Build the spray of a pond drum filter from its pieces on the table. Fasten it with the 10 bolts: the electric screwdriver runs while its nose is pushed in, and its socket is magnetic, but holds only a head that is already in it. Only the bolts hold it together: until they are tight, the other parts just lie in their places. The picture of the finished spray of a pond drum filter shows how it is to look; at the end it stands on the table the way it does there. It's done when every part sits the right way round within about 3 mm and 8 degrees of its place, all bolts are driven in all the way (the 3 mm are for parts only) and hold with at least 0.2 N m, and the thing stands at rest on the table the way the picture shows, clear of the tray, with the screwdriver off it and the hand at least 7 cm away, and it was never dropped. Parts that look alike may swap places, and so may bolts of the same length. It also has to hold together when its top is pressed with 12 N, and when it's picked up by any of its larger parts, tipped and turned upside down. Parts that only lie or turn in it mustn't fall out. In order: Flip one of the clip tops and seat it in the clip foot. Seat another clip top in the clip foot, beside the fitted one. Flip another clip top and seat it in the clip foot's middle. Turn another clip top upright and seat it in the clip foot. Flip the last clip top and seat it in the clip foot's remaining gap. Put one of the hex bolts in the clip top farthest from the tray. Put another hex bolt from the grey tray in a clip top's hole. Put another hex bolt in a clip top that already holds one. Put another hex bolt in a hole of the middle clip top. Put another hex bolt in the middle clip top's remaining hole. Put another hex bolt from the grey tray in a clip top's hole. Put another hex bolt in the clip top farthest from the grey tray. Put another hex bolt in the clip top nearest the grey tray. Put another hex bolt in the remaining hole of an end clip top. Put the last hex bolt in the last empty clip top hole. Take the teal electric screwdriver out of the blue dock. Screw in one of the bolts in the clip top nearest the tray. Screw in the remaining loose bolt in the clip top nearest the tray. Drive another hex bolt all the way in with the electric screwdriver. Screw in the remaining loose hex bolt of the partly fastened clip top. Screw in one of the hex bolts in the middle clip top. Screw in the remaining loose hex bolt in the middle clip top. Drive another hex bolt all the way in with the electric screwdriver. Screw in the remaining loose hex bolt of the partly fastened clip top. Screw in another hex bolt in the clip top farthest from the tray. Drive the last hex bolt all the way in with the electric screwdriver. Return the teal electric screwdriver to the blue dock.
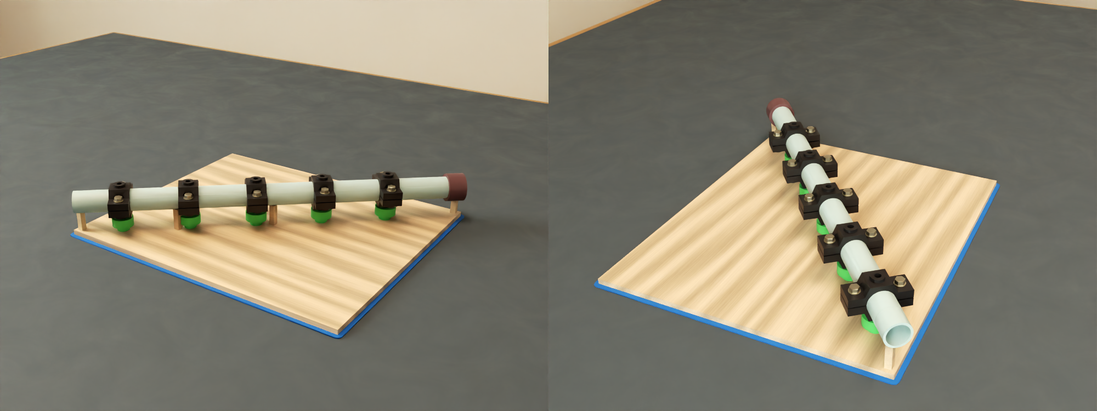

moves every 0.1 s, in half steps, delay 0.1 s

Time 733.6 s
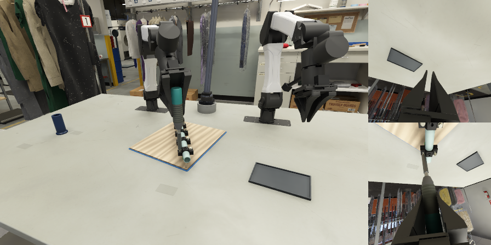C524 R496551383524565428595498530030 L591568389501592462600499498012

hold
hold
hold
hold
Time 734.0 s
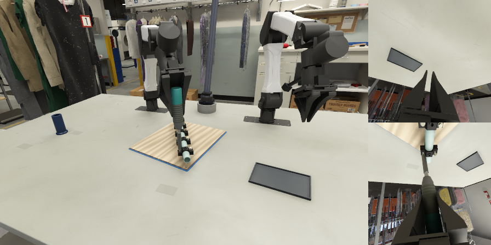C524 R496551383524565428595498530030 L591568389501592462600499498012

hold
hold
hold
hold
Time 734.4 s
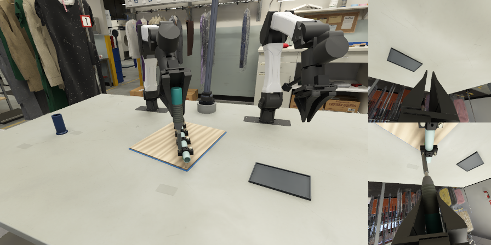C524 R496551383524565428595498530030 L591568389501592462600499498012

hold
hold
hold
hold
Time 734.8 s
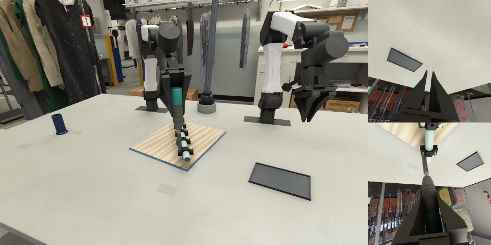C524 R496551383524565428595498530030 L591568389501592462600499498012

hold
hold
hold
R506460489
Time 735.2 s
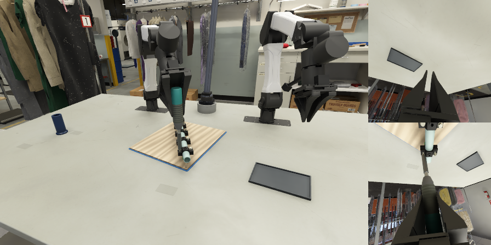C524 R496551383524565428595498530030 L591568389501592462600499498012

R505458491
hold
R505458491
R506466489
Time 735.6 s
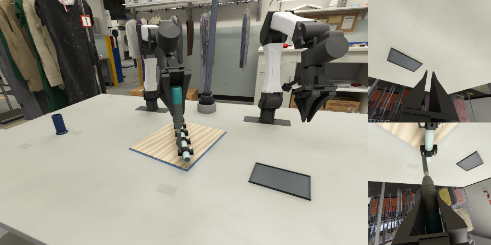C524 R496551383524565428595498530030 L591568389501592462600499498012

R505466487
R507462486
hold
R505462487
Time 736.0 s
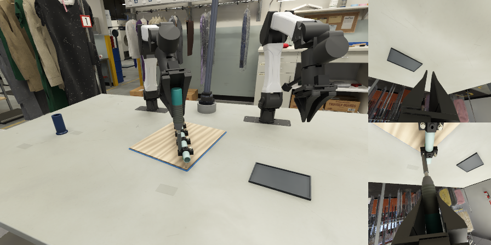C524 R496552383524565428595498530030 L591568389501592462600499498012

hold
hold
hold
hold
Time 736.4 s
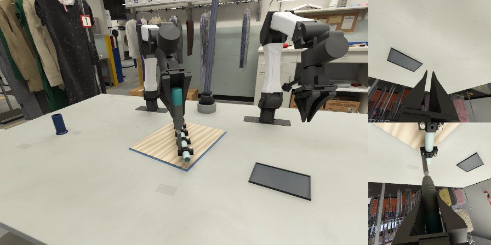C524 R496552383524565428595498530030 L591568389501592462600499498012

hold
hold
hold
hold
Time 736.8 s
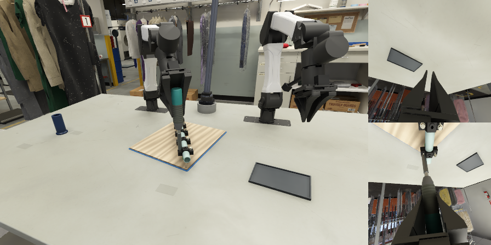C524 R496552383524565428595498530030 L591568389501592462600499498012

hold
hold
hold
hold
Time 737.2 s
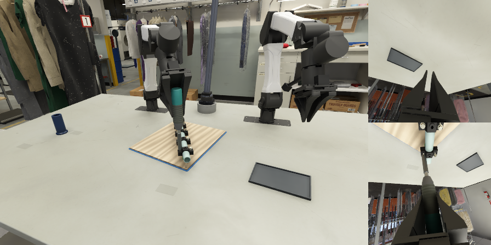C524 R496552383524565428595498530030 L591568389501592462600499498012

hold
hold
hold
hold
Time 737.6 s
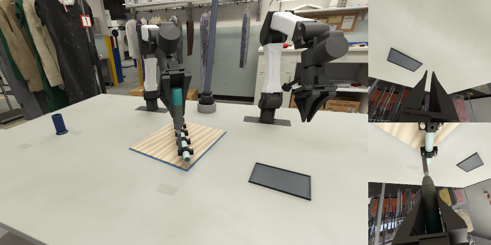C524 R496552383524565428595498530030 L591568389501592462600499498012

hold
hold
hold
hold
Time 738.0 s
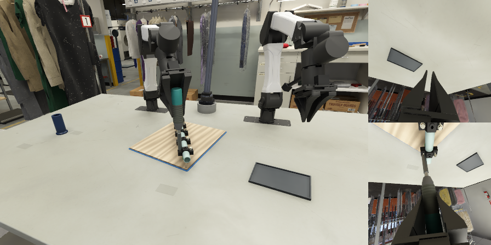C524 R496552383524565428595498530030 L591568389501592462600499498012

hold
hold
hold
hold
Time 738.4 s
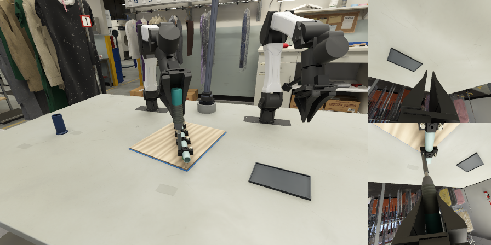C524 R496552383524565428595498530030 L591568389501592462600498498012

R505460487
R505456487
R507454488
R507456488
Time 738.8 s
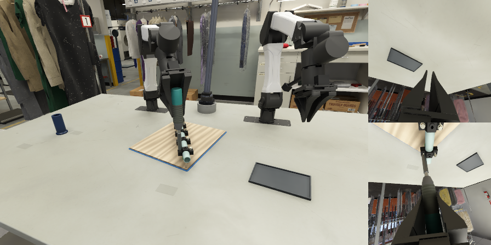C524 R496552383524565428595498530030 L591568389501592462600498498012

hold
R507458486
R507460486
R507462486
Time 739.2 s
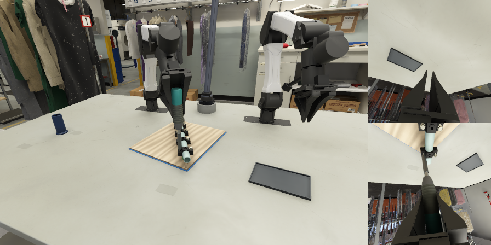C524 R496552384524565428595498530030 L591568389501592462600498498012

hold
hold
hold
hold
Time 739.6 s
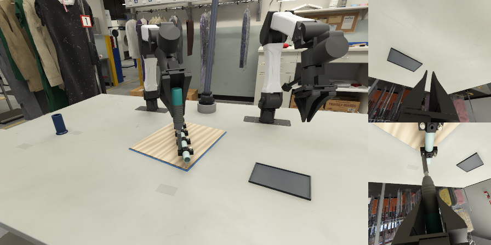C524 R496552383524565428595498530030 L591568389501592462600498498012

hold
hold
hold
hold
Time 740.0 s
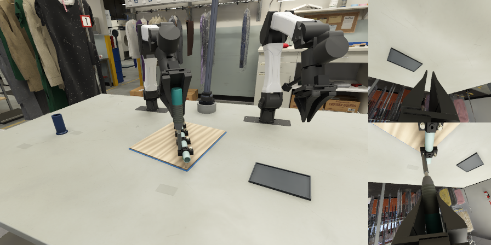C524 R496552383524565428595498530030 L591568389501592462600498498012

hold
hold
hold
hold
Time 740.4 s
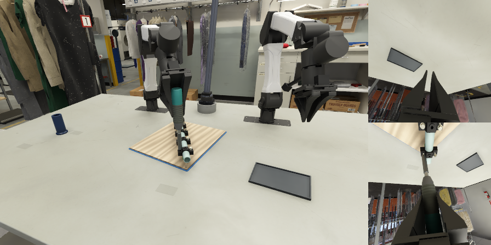C524 R496552383524565428595498530030 L591568389501592462600498498012

hold
hold
hold
hold
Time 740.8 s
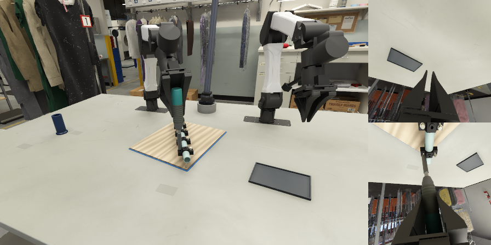C524 R496552383524565428595498530030 L591568389501592462600498498012

hold
hold
hold
hold
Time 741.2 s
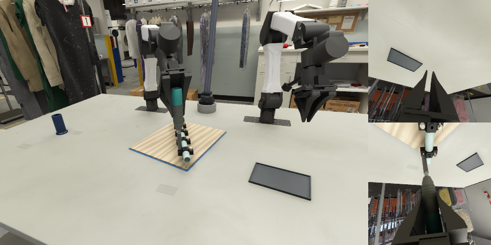C524 R496552383524565428595498530030 L591568389501592462600498498012

hold
hold
hold
hold
